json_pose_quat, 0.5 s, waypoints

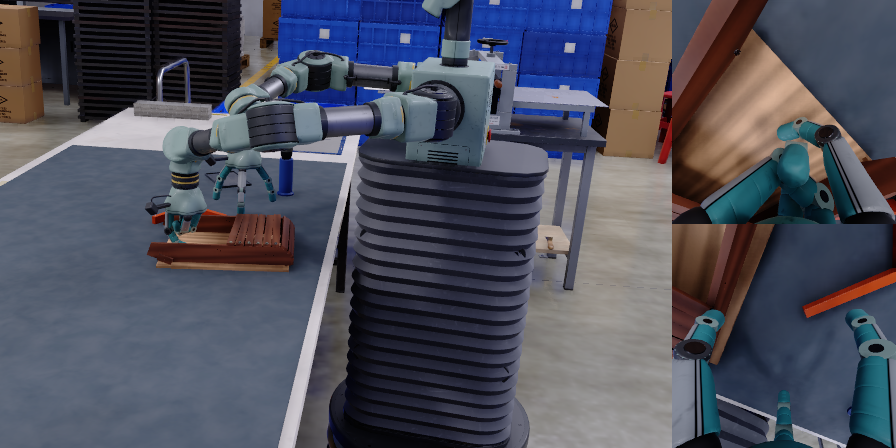R 503 112 62, 0 0 -100, 28 -96 0, 142, tips 0 -80 147, 71 41 147, -71 41 147. L 559 334 8, 1 -1 -100, 100 2 1, 12, tips 0 0 135, -19 11 55, 14 14 79. Base. Camera -126 1845 652, 21 -92 -33, -97 -24 5
{"right": {"position": [0.503, 0.112, 0.062], "rotation": [0.001, 0.990, 0.139, -0.001], "gripper": 0.142, "thumb": [0.000, -0.080, 0.147], "index": [0.071, 0.041, 0.147], "middle": [-0.071, 0.041, 0.147]}, "left": {"position": [0.559, 0.334, 0.008], "rotation": [0.007, 0.702, 0.712, 0.001], "gripper": 0.012, "thumb": [0.000, 0.000, 0.135], "index": [-0.019, 0.011, 0.055], "middle": [0.014, 0.014, 0.079]}, "base": [0.000, 0.000, 0.000]}

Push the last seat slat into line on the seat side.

{"right": {"position": [0.506, 0.115, 0.062], "rotation": [0.001, 0.991, 0.137, 0.000], "thumb": [0.000, -0.089, 0.144], "index": [0.070, 0.041, 0.146]}, "left": {"position": [0.558, 0.335, -0.002], "rotation": [0.004, 0.702, 0.712, -0.001], "gripper": 0.000, "thumb": [0.000, 0.013, 0.144], "index": [-0.001, -0.002, 0.023], "middle": [0.003, 0.000, 0.021]}}
